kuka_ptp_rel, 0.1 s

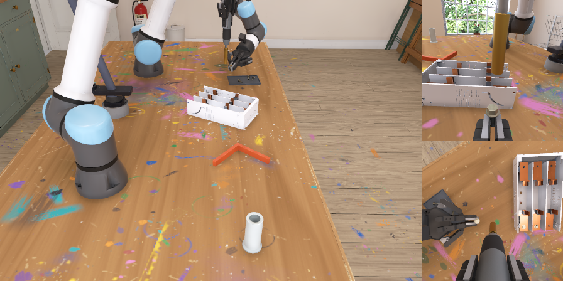R joints 45 26 62 88 88 75, 442 158 1084, -1 2 -100, -50 -87 -1, 32. L joints -14 25 108 69 47 23, 473 216 875, -47 -82 -32, -88 48 7, 4. Camera 396 -1185 1437, -1 83 -56, 100 1 0

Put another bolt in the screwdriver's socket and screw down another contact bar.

R: GRIP(22.4)
L: PTP_REL {A1 0.76, A2 0.32, A3 0.46, A4 -0.46, A5 -0.81, A6 -1.67}
L: GRIP(0.0)
